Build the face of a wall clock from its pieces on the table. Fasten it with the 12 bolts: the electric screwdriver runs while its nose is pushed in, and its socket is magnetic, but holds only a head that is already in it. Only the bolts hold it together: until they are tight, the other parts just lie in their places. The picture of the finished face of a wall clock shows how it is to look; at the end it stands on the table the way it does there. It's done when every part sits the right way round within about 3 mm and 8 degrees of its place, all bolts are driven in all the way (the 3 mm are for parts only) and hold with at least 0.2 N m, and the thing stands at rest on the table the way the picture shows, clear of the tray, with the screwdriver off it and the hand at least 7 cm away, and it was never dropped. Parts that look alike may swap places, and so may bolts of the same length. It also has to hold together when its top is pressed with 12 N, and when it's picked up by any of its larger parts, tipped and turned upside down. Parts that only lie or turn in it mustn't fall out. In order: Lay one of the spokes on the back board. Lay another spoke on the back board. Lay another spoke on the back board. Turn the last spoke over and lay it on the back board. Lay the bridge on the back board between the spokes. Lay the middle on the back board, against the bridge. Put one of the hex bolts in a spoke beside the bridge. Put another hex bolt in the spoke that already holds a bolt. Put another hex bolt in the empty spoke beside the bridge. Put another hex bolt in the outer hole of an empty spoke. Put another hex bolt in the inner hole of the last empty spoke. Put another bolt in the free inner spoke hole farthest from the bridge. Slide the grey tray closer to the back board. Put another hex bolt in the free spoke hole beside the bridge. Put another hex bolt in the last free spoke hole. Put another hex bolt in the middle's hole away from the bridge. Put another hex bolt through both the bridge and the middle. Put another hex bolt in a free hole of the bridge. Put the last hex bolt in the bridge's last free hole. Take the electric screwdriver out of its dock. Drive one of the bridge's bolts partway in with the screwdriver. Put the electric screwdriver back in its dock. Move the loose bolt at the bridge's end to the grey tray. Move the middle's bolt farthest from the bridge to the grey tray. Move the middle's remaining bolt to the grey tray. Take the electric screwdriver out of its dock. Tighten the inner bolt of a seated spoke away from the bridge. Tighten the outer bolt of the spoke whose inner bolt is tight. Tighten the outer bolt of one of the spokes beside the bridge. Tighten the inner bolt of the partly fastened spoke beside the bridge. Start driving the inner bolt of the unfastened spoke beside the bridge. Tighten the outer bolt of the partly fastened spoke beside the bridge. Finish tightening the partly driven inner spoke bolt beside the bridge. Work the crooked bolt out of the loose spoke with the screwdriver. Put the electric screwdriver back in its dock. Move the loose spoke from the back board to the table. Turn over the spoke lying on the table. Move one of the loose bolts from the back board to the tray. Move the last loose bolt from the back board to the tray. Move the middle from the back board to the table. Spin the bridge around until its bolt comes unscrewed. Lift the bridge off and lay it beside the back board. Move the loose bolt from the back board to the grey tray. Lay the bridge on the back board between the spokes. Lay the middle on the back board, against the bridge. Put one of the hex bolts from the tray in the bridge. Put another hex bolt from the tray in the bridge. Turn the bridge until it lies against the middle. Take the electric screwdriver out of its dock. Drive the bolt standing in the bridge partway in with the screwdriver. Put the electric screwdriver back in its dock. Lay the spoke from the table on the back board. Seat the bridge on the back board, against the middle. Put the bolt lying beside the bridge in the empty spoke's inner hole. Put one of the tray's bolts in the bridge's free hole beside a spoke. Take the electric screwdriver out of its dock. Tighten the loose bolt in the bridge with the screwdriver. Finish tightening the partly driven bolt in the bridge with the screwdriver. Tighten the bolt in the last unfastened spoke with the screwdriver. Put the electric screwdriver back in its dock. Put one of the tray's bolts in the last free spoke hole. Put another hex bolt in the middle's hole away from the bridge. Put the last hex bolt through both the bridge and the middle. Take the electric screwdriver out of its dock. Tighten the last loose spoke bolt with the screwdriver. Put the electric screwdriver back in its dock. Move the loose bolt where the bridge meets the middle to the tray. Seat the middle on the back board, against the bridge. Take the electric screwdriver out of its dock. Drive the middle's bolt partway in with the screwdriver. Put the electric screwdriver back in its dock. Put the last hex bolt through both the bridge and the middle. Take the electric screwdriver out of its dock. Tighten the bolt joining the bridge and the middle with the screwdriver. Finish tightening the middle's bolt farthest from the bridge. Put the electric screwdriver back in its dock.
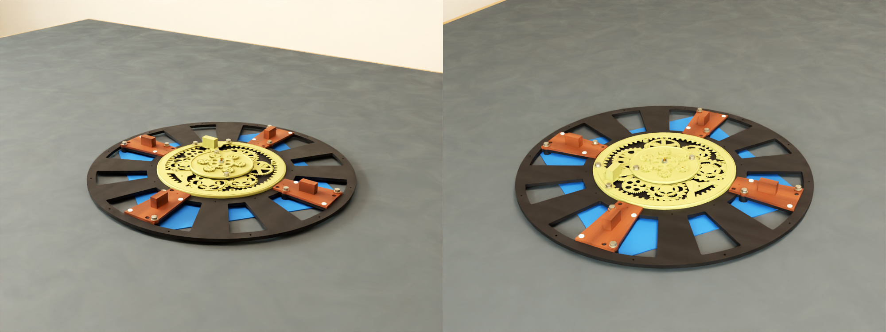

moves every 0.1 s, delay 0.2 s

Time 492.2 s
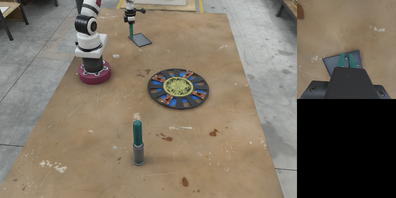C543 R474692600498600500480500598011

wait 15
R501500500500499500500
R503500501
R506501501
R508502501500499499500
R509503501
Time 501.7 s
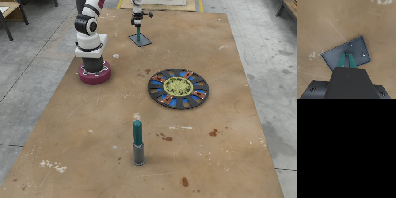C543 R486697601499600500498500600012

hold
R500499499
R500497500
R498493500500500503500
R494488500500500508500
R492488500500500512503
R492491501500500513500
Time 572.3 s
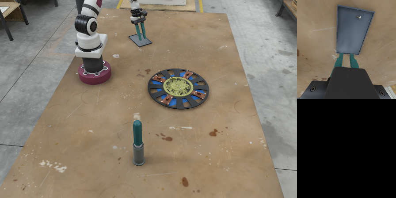C543 R494689588521596482583492556021

R482504546511503510500
R487506534508502507500
R493507519505501504500
R497506508503501502500
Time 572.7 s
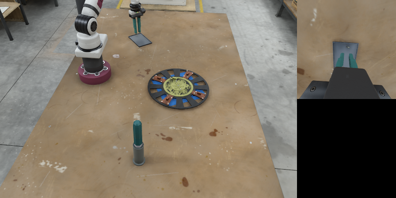C543 R484689612504600497587498549015

hold
hold
hold
hold
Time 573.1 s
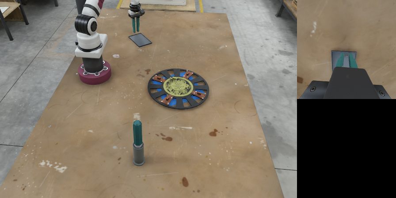C543 R482691617500600501588499548015

hold
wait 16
R501503497
R503507494
R503509493
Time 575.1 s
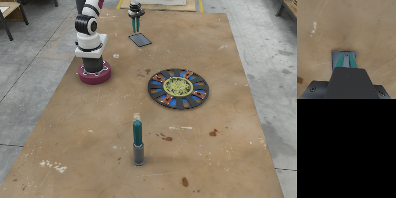C543 R482691617500600502588499548015

R502509495
R501508497
R501506499
R500504500
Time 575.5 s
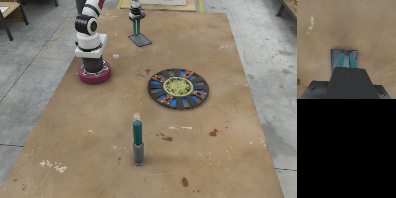C543 R483695614500600502588499548015

R500504500
hold
R500501500500499500485
hold
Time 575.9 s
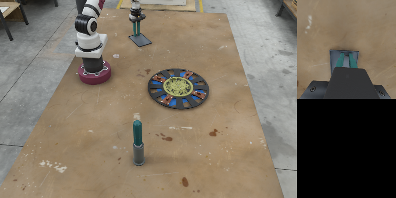C543 R483697614500600502588499548015

hold
hold
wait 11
R500498500500501500500
R500494500
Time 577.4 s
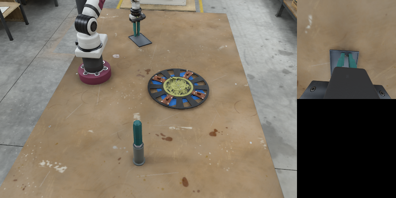C543 R483697614500600502587499549012

R501492499500504500500
R501493498500508500500
R501495497499513500500
R501498496499516500500
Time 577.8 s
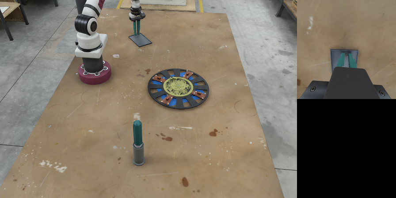C543 R483694614500600502589499545012

R501500496500517500500
R501500496500518500500
R501500496500518500500
R501500496500518500500
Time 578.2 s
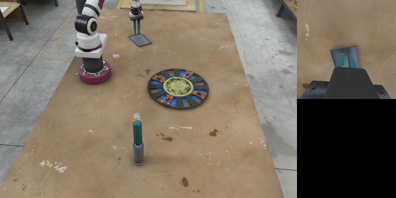C543 R484694612500600501596499527012

R501500496500518500500
R501500496500517500500
R501501496500516500500
R501502496500515501500
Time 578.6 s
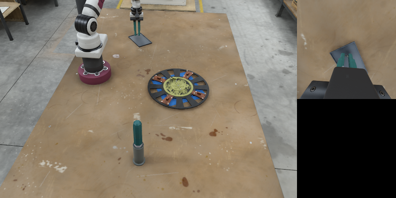C543 R485694610501600501600499497012

R501504497500511501500
R501506498500506500500
R500506500
R500505500500501500500
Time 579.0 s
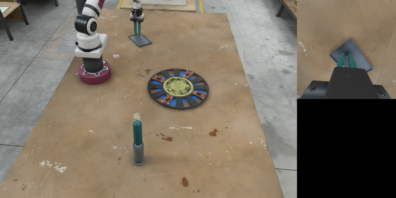C543 R485695609500600501598500479012

R500503500
hold
hold
hold
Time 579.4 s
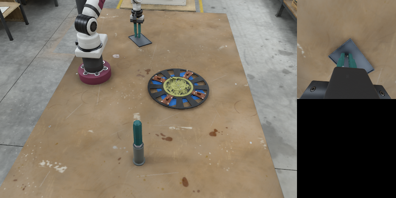C543 R485697609501600501597500477012

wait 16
R500500500500500500514
R500500500500500500505
hold
hold
hold
hold
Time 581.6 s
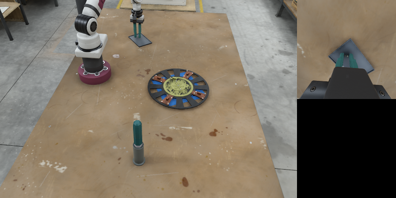C543 R485697609501600501597500477017

hold
R500498500
R500495500500498500500
R500491500500493500500
R500489500500486501500
R499490500501477503500
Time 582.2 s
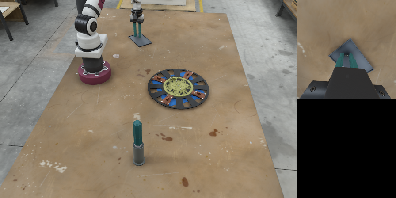C543 R485695609501600501598500479017

R499493500502470504500
R499494501502466504500
R499495501503464503500
R499495500504464503500
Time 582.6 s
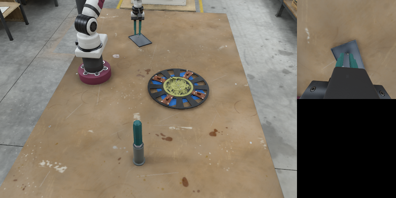C543 R485692609496600503599504515017

R499494500504464503493
R499494501504464503500
R499494501505464503500
R499494501506464503500
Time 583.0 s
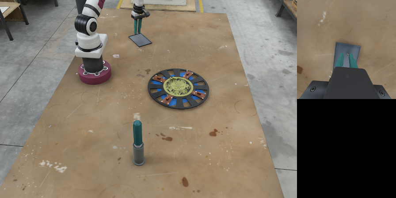C543 R484689609489599504578506563010

R499496500506466503500
R499501500505471502500
R499506500504479502500
R499509501503488501500
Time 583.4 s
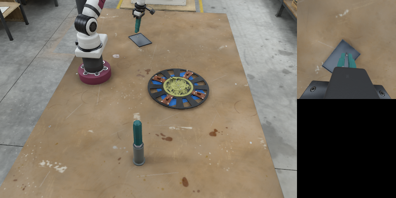C543 R483687610484599505543503590010

R500509500501495500500
R500506500
hold
hold
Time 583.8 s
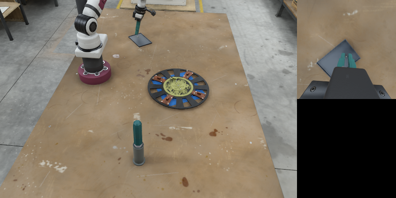C543 R483691610481598504523500597010

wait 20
R502502499
R507505497501501500500
R509508497
R508509497500501501500
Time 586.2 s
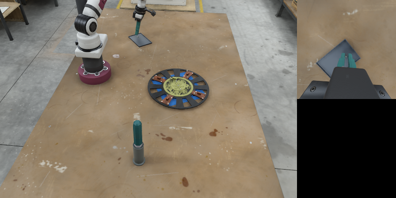C543 R483691610481598505523500597010

R505509498
R503507499
R501505500
hold
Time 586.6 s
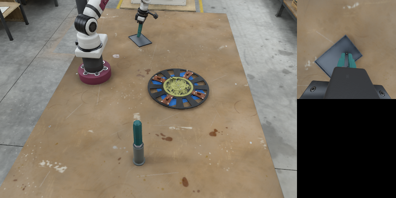C543 R486695609480598505524500597010

hold
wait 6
R500501500
R500502500
R500502500
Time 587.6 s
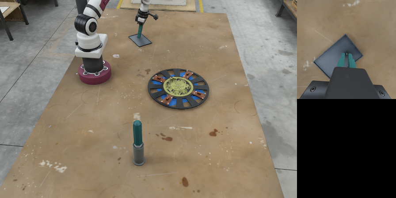C543 R487696609480598505524500597010

hold
R500501500500500500490
hold
hold
hold
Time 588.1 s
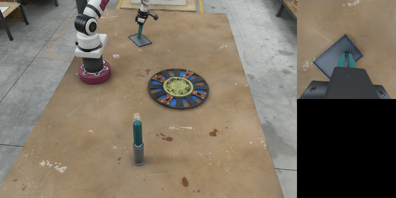C543 R487696609480598505524500597010

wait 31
R500500500
R500495499
R502489497499501499500
R506483489496503499500
R511482478492506499500
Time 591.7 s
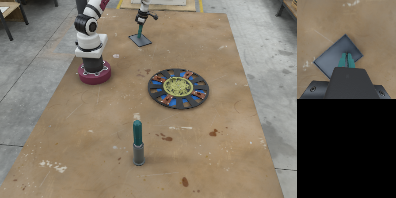C543 R487696609480598505524500597006

R518487463487510497500
R523494451482512495500
R526498445479514494500
R527499444479514493500
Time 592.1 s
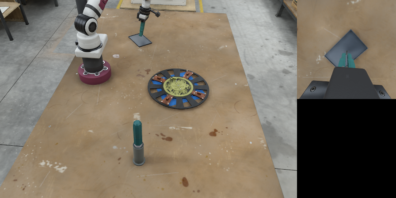C543 R491689600483599498533508594006

R528499443479514491500
R527498442479514490500
R527497442479514489500
R527496443480513488500
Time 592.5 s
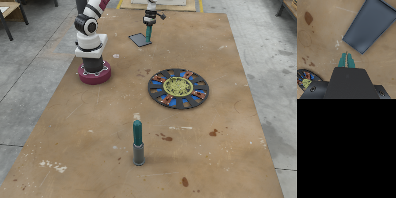C543 R503689578490596474552528580006

R526496443480513487500
R525497444480512486500
R526498445481511485500
R528498445481511485500
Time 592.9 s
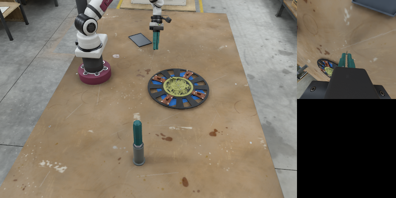C543 R513687557496588453570536562006

R529497445481511484500
R529497447482509483500
R528496448482508482500
R527495447482507482500
